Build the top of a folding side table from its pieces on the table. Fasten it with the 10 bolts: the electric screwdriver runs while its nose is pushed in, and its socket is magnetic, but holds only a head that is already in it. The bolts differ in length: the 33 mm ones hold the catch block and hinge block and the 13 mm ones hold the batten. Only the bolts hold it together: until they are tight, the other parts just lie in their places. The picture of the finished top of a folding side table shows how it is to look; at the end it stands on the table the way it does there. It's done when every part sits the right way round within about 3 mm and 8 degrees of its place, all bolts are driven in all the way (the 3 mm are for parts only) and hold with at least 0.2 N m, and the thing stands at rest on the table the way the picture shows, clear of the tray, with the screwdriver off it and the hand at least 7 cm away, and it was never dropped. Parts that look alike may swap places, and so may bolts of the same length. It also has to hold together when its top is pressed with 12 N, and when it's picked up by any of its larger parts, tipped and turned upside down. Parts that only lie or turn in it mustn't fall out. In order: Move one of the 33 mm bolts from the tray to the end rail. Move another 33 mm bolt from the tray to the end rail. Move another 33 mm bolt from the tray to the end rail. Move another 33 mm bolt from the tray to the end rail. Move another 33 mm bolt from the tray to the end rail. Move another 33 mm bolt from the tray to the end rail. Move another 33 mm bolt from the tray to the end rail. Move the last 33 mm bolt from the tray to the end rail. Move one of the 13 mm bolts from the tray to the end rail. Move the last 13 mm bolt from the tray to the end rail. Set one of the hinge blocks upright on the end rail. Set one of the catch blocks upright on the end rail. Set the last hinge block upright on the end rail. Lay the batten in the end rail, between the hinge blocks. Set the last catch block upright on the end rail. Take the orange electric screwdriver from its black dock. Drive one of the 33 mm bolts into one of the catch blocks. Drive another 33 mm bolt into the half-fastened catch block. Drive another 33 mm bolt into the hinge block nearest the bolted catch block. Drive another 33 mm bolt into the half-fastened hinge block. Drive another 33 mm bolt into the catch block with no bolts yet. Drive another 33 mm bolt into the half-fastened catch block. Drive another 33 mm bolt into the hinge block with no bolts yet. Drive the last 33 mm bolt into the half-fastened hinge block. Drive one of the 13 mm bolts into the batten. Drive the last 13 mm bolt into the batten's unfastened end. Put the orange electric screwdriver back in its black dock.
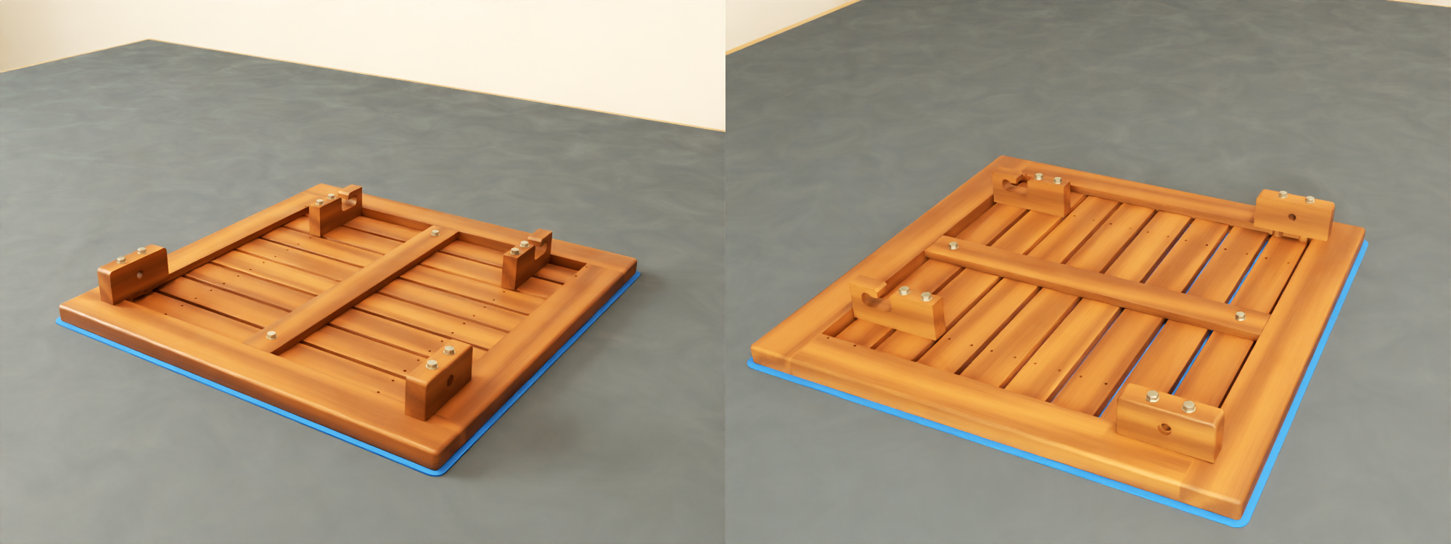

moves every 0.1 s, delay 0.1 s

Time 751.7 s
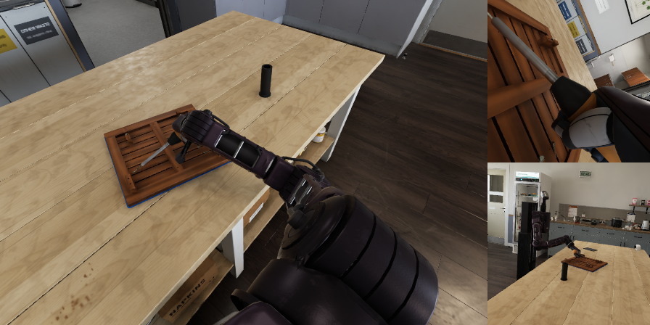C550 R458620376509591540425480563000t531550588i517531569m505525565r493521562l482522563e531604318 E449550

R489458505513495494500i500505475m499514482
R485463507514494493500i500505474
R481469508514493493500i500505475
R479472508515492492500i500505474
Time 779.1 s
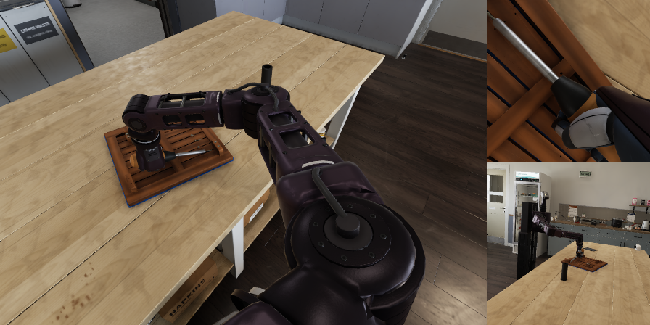C550 R433625358451569553531571437000t531550588i517531569m505525565r493521562l482522563e510568338 E449550

R496497496i500505475
R494494496t498510494i500505474m500513481e496495500
R494489495i500505475e496489502
R496485495499500502500i500505474
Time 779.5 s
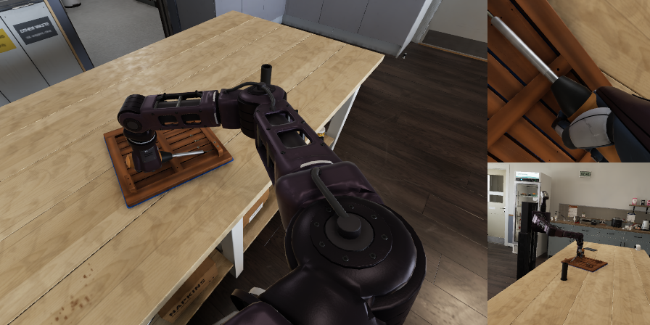C550 R431624356450569553531571437000t531550588i517531569m505525565r493521562l482522563e508568337 E449550

R498478497498500503500i500505475
R498470498497500505500i500505474e507485503
R497462497496500508500i500505475r498514481e510479504
R496458496494500510500
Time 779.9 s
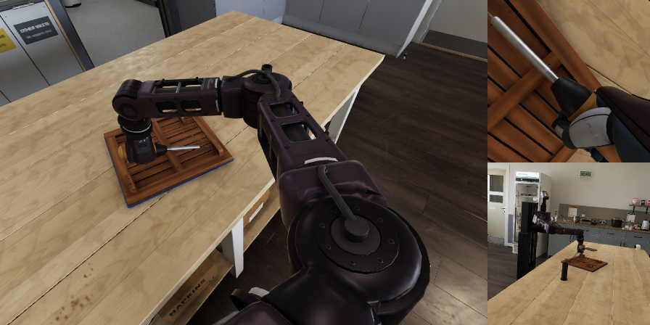C550 R429612355445566550525571434000t531551587i517531569m505525565r493521562l482522563e510561339 E449550

R492459493493501513500
R486464490492501515500m499514482
R483467488491501516500
R483469487491501516500
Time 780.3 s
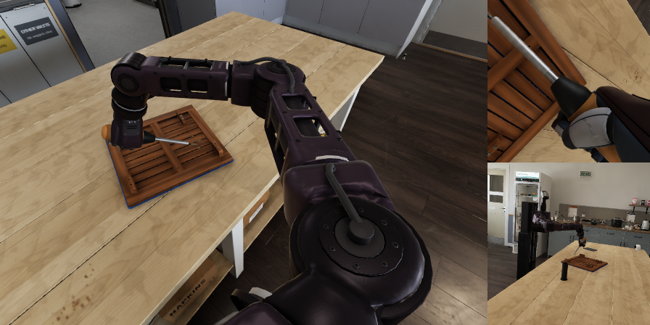C550 R425598353434560545511568427000t531551587i517531569m504525565r493521562l482522563e513559339 E449550

R485472488491501516500
R486476489491501516500
R488479490490501516500i501505475m500514482
R490482491491501516500i501505474
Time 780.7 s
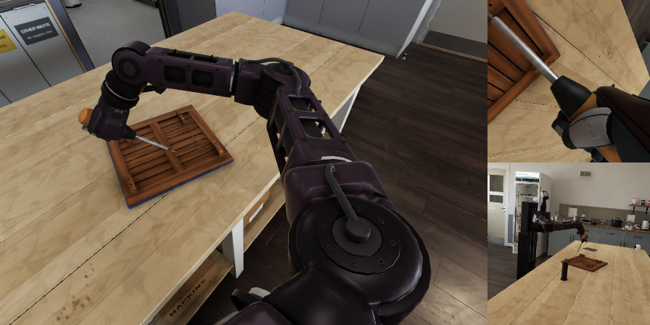C550 R417587348421548539494558419000t531551587i517531569m504525565r493521562l482522563e515559340 E449550

R492484493491501516500i501505475
R493487493491501516500i500505474
R493489494490501516500i500505475
R493490494491501516500i500505474
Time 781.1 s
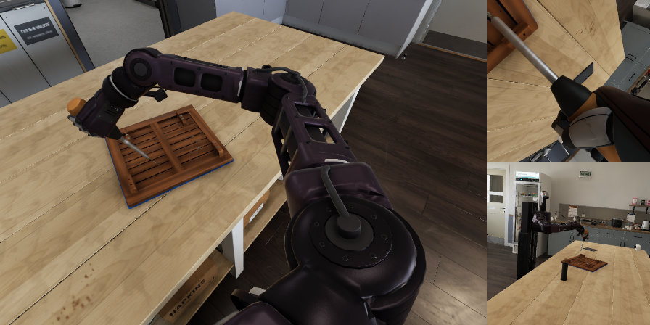C550 R413581345412533535481543412000t531551587i517531569m505525565r493521562l482522563e519564339 E449550

R495491495492502515500i500506475
R498492495492502513500i500505474
R500494497493501511500i500506475
R502497499495500508500i500505474
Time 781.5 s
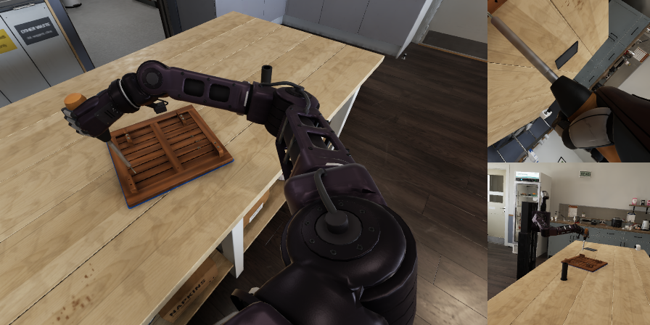C550 R411577344408518534471526408000t531551587i517531569m505525565r493521562l482522563e521570338 E449550

R503502500497500505500i500506475e505507499
R502505500i500505474
R501504499i500506475
Ri500505474
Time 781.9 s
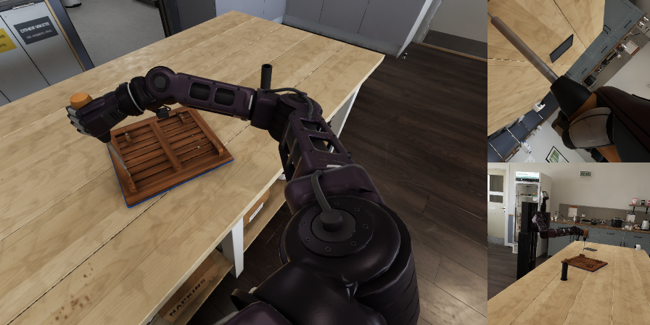C550 R412577345407513534469521407000t531551587i517531569m505525565r493521562l482522563e523573337 E449550

Ri501505475
hold
Rm500514483
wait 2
Ri500505474r498514481
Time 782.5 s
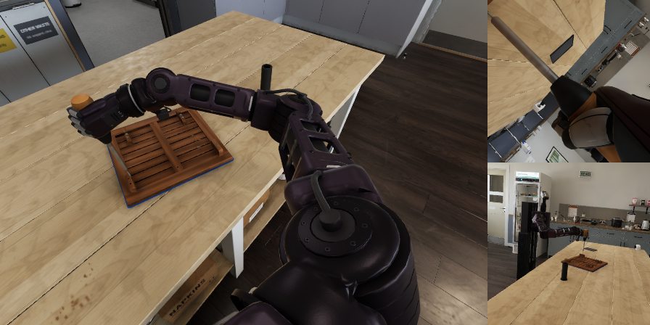C550 R412578344407513534469521407000t531551587i517531569m505525565r493521562l482522563e523573337 E449550

Ri500506475
Ri500505474
Ri500506475
Ri500505474
Ri500506475
R499499498i500505474
R497499497i500506475
R496500496i500505474
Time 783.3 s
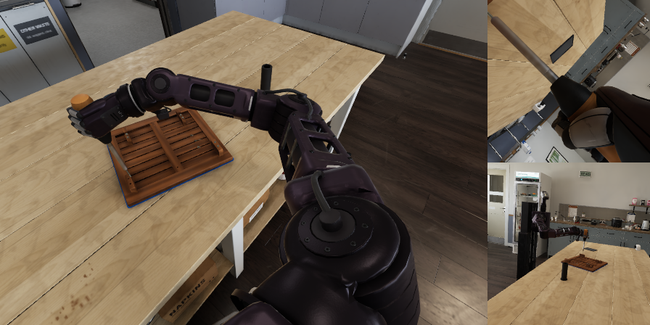C550 R412578344407513534469521407000t531551587i517531569m505525565r493521562l482522563e523573337 E449550

R497500496i500506475
R499501497i500505474
Ri500506475
R501500499i500505474
